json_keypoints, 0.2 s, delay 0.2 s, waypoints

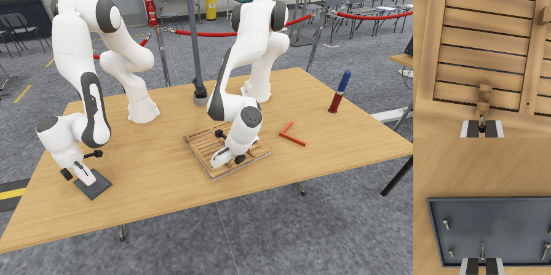R 499 -602 799, 0 -1 -100, 78 62 0, 7. L 585 -4 827, -30 -13 -94, -39 92 0, 6. Camera 1155 -205 1467, -74 14 -65, 23 97 -5
{"right": {"points": [498.5, -601.6, 919.1, 488.4, -610.8, 799.2, 509.6, -593.9, 799.1]}, "left": {"points": [621.9, 11.9, 939.7, 580.2, 8.2, 826.5, 590.4, -15.7, 826.5]}}

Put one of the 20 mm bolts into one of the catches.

{"right": {"points": [498.1, -601.4, 919.8, 487.6, -611.2, 799.8, 509.8, -593.2, 799.8]}, "left": {"points": [621.2, 10.9, 935.1, 581.3, 5.0, 821.6, 589.1, -13.4, 821.6]}}
